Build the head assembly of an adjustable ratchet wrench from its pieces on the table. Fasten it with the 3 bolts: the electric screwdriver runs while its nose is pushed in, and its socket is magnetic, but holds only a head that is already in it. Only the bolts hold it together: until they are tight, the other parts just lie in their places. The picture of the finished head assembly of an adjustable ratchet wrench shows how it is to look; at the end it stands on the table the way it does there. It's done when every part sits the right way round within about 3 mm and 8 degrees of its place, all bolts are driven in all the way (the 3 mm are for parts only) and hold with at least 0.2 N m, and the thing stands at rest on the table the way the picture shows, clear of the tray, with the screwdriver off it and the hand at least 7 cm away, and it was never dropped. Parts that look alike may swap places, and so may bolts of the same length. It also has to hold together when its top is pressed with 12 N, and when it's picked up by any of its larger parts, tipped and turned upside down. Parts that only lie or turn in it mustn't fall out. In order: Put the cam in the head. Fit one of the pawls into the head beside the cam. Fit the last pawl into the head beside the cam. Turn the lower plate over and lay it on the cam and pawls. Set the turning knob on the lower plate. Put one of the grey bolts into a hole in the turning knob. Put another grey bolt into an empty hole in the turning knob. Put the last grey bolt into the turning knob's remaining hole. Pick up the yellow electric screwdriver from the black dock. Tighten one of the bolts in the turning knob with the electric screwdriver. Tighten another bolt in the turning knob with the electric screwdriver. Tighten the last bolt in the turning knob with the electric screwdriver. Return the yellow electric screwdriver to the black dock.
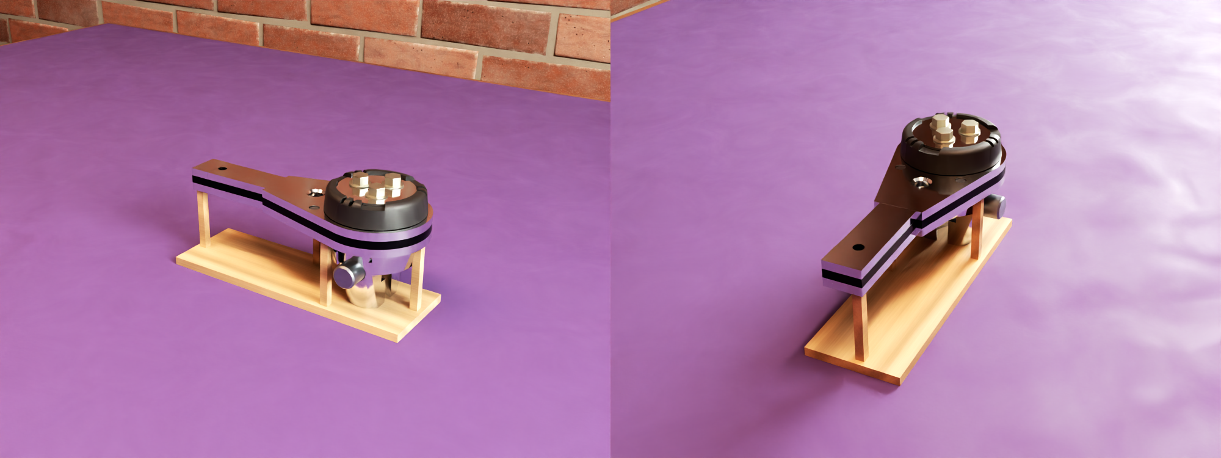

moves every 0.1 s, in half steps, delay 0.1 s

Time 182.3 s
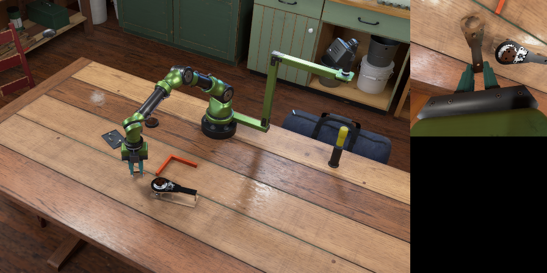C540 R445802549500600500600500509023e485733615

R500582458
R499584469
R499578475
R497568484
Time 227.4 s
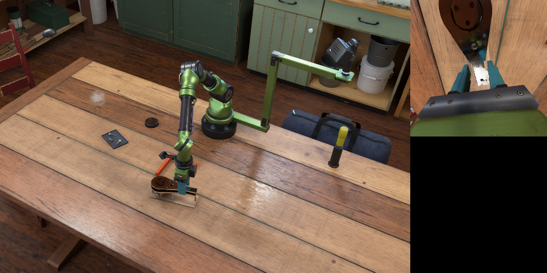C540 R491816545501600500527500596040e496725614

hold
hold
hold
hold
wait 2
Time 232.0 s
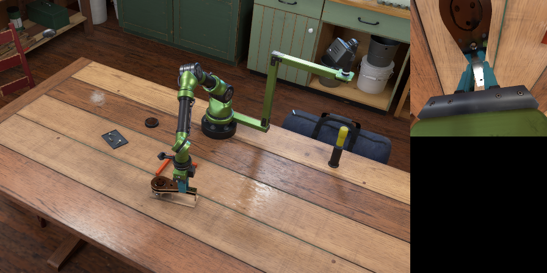C540 R491816545504600504526495596023e495727613

hold
R500502500
hold
R500502500500500500500
hold
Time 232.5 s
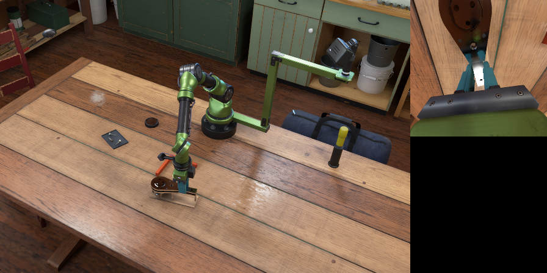C540 R491817545504600504527495596023e495727613

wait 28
R500500500500500500517
hold
hold
hold
hold
hold
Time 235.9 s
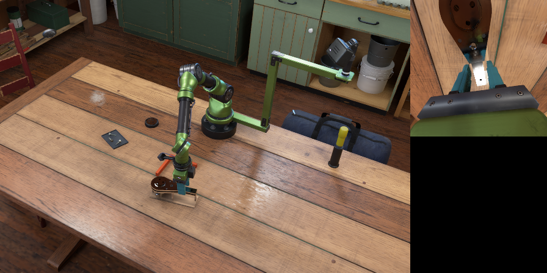C540 R491817545504600504527495596040e495727613

R500500500
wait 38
R500498500
R498482501
R497468505500504500500
R493468517500516500500
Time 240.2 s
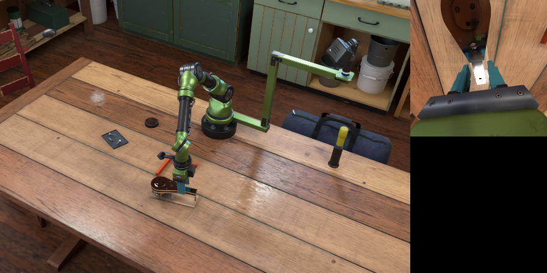C540 R490813545504600504528495596040e496726614

R487478531501528502500
R480490546501540502500
R480500556501548502500
R479504563502554501500
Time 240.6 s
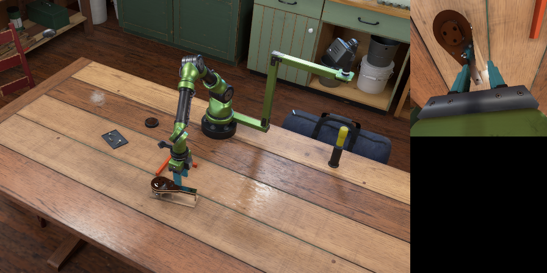C540 R487810553504600503549495587040e497721619

R480504565503558503500
R479504567501558504500
R479504569501558502500
R477504570502558501500
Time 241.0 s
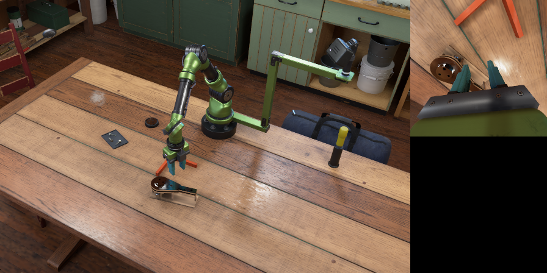C540 R482811569503600502584496554040e501713630

R477504568502558501540
R477504568501558502540
R475506568501558504540
R474506566503558503540
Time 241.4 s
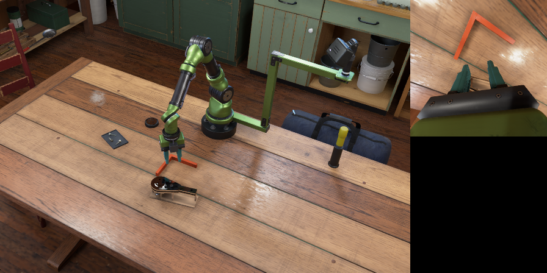C540 R477813583502600502599497513044e505709637

R476508566502558501540
R474506566501558502531
R472504567501558502500
R474504566501558502500
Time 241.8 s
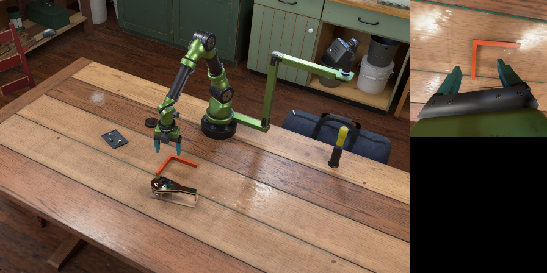C540 R471814598502600502595498470080e508706643

R476504566501558502500
R478504565501558502500
R477506568502558501500
R477506568502558501500
